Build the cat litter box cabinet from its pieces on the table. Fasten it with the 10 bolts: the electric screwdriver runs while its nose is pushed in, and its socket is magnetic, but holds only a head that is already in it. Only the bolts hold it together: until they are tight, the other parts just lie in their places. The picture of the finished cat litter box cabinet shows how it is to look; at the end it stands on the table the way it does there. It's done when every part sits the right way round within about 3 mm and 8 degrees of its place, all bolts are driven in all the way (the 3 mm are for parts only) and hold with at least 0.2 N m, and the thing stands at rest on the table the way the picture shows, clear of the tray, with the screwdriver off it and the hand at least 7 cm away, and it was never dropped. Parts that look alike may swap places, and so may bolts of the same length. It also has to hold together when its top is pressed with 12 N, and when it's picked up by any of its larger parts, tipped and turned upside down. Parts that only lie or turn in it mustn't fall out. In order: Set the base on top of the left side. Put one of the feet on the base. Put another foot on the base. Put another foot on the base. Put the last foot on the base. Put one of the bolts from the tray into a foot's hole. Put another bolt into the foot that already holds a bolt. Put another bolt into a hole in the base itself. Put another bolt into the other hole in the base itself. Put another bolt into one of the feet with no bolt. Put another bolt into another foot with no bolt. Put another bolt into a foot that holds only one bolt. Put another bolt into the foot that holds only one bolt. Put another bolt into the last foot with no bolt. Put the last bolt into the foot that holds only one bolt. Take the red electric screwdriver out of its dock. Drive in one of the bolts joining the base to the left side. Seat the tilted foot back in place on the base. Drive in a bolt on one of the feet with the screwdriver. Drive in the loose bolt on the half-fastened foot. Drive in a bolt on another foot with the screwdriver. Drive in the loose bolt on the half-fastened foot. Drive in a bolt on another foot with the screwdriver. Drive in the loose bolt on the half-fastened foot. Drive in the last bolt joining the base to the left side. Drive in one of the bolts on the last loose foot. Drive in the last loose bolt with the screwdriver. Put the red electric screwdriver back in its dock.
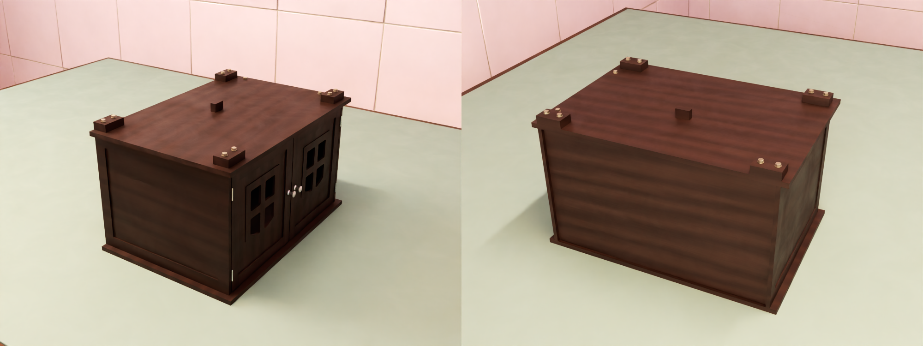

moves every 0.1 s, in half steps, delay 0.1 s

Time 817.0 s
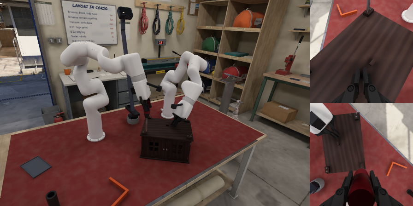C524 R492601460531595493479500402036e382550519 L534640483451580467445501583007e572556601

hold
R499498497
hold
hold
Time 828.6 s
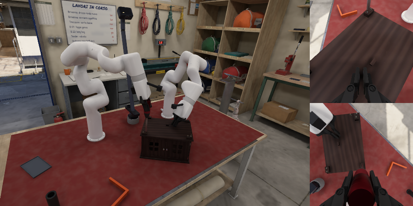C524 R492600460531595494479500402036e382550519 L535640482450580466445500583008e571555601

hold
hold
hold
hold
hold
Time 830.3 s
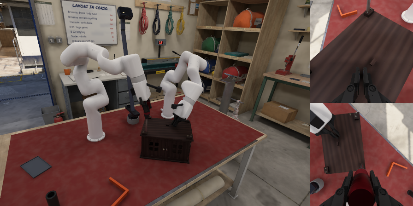C524 R492602459531595494479500402036e382550519 L535640482450580466445501583008e571555601

hold
hold
hold
hold
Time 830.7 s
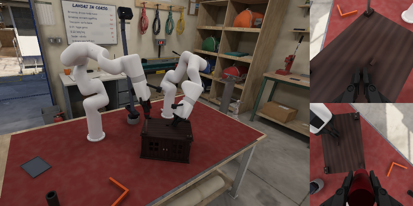C524 R492602459531595493479500402036e382550519 L535640482450580466445501583008e571555601

hold
hold
hold
hold
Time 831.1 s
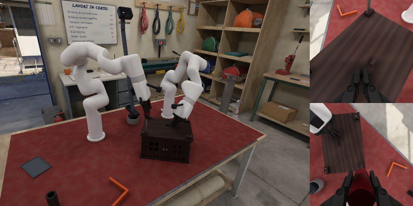C524 R492602459531595493479500402036e382550519 L535640482450580466445501583008e571555601

R500514500
hold
hold
hold
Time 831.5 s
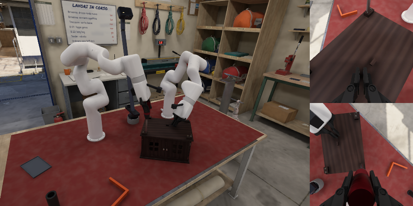C524 R492602459531595493479500402036e382550519 L535640482450580466445501583008e571555601

hold
hold
hold
hold
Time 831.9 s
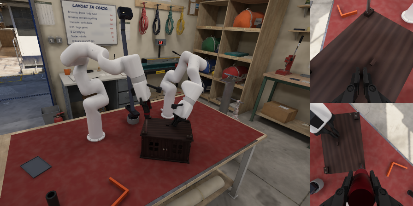C524 R492602459531595493479500402036e382550519 L535640482450580466445501583008e571555601

hold
R497514501
hold
hold
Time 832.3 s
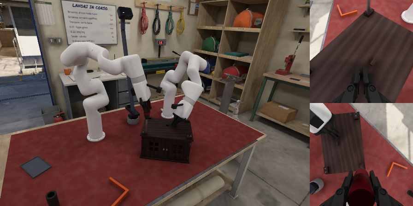C524 R492603459531595493479500402036e382550519 L535640482450580466445501583008e571555601

R500512500
hold
hold
hold
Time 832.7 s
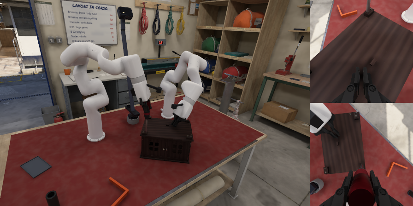C524 R492603459531595494479500402036e382550519 L535640482450580466445501583008e571555601

hold
R499514502
hold
hold
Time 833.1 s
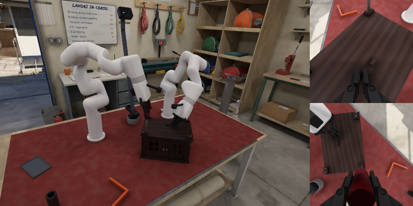C524 R492603459531595493479500402036e382550519 L535640482450580466445501583008e571555601

hold
hold
hold
hold
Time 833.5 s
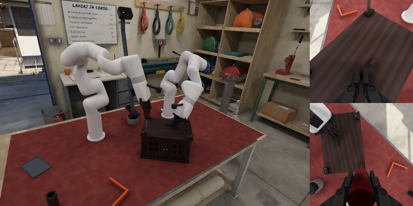C524 R492603459531595493479500402036e382550519 L535640482450580466445501583008e571555601

hold
R498514499
hold
hold
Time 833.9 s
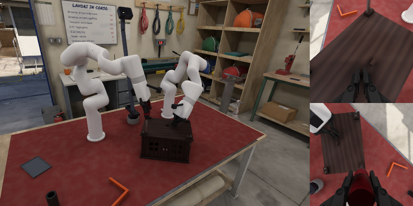C524 R492603459531595494479500402036e382550519 L535640482450580466445501583008e571555601

hold
hold
hold
hold
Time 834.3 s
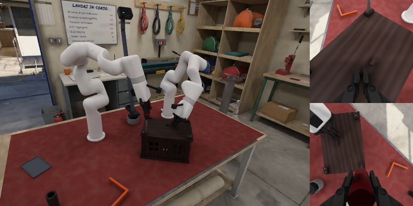C524 R492603459531595494479500402036e382550519 L535640482450580466445501583008e571555601

R499514502
hold
hold
hold
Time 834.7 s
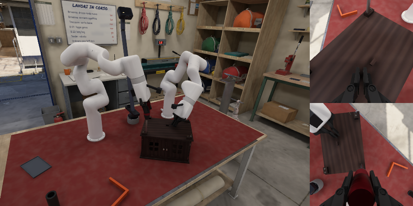C524 R492603459531595493479500402036e382550519 L535640482450580466445501583008e571555601

hold
hold
hold
R500498500500500500500 L500500500500500500500
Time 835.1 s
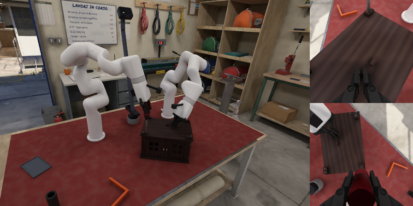C524 R492603459531595493480500402036e382550519 L535640482450580466445500583007e571555601

hold
hold
hold
hold
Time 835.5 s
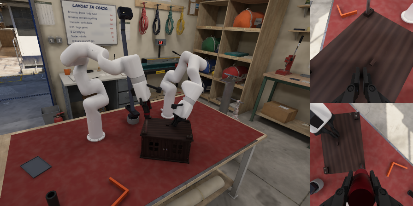C524 R492603459531595493479500402036e382550519 L535640482450580467445500583007e571555601

hold
hold
hold
hold
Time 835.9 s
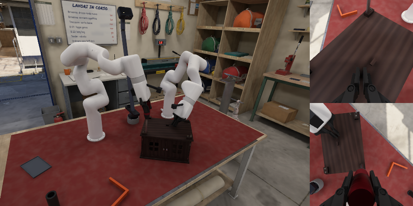C524 R492603459531595493479500402036e382550519 L535640482450580466445501583007e571555601

hold
hold
hold
hold
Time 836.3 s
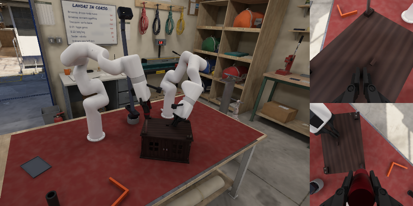C524 R492603459531595493479500402036e382550519 L535640482450580466445501583007e571555601

hold
hold
hold
hold
hold
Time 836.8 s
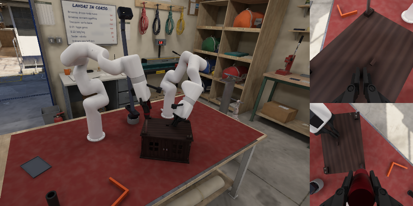C524 R492603459531595493479500402036e382550519 L535640482450580466445501583007e571555601

hold
hold
hold
hold
